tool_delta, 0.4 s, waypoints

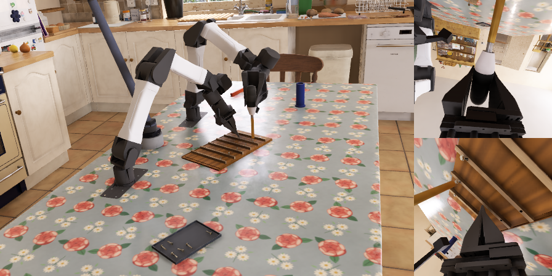R 72 597 1472, 49 87 3, -87 49 -7, 0. L 122 461 1413, -35 17 -92, 93 -1 -36, 36. Camera 1389, -3 38 92, 100 7 0

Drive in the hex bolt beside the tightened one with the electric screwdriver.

R500500500500500500500 L505499502500500500497
